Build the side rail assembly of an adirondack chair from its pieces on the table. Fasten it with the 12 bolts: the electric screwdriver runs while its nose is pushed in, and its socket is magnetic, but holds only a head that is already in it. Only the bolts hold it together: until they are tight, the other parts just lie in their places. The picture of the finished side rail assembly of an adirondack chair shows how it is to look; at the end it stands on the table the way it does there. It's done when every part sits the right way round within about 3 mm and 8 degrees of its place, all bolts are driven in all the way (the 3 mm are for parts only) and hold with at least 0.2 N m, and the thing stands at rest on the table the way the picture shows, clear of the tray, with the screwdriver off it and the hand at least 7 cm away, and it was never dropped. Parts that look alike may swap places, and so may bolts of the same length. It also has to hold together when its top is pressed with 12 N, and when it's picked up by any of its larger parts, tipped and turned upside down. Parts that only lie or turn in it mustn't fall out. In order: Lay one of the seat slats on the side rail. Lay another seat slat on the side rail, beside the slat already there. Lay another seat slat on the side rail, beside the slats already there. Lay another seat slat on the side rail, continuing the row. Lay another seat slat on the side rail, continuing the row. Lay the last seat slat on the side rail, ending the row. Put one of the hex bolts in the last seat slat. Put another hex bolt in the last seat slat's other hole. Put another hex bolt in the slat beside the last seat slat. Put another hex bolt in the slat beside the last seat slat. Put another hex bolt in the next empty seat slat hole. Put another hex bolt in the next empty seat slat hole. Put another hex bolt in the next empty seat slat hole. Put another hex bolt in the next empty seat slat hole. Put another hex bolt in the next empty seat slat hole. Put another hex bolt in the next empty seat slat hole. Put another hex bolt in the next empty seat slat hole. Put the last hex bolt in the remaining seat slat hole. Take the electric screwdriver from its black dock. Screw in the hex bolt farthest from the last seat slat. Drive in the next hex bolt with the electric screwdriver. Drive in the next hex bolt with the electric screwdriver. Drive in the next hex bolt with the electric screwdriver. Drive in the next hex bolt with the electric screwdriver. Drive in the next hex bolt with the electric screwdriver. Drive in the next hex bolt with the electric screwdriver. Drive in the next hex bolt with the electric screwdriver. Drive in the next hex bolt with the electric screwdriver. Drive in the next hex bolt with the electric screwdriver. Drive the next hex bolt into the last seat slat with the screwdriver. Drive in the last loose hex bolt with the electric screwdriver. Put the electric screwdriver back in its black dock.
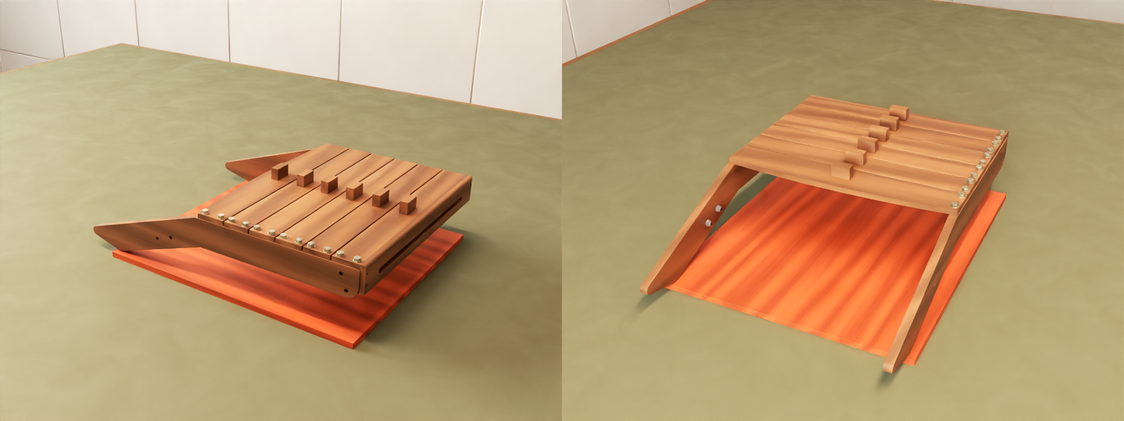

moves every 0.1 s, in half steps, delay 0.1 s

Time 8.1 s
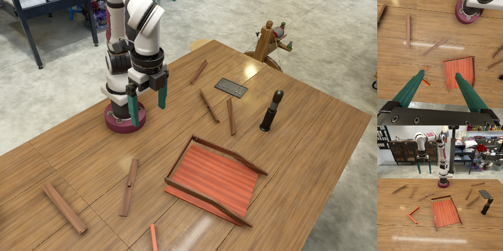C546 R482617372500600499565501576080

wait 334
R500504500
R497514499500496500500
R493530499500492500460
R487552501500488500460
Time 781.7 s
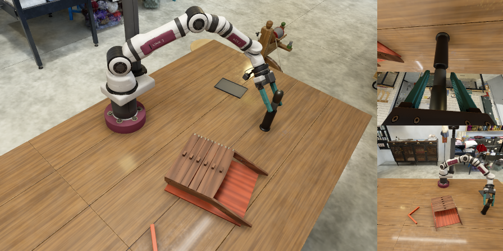C546 R601674451545569443578501563058

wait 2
R497498502
R494494506
R491486512
R486476520
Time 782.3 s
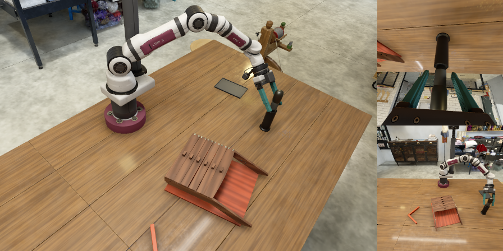C546 R600673451545569443578501563058

R480468525
R476460530
R476454530
R480450525
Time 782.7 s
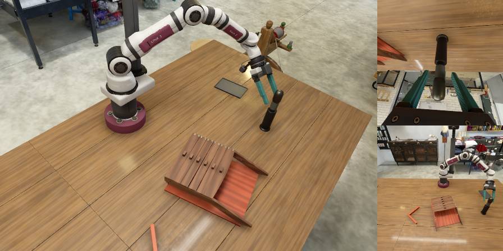C546 R596667457546569443578501563058

R485454518
R490460510
R495468507
R498478504
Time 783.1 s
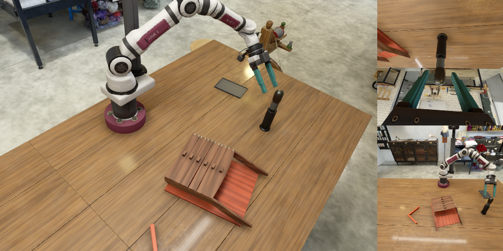C546 R593658461545569443578501563058

R500488500
R500494500
hold
R500500500
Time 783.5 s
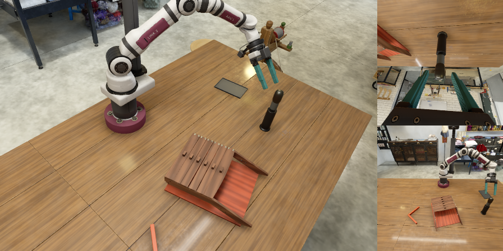C546 R592653461545569443578501563058

hold
hold
hold
hold
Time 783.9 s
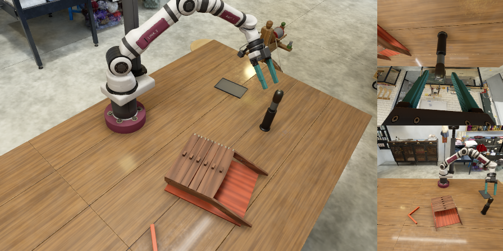C546 R592653461545569443578501563058

hold
hold
hold
hold
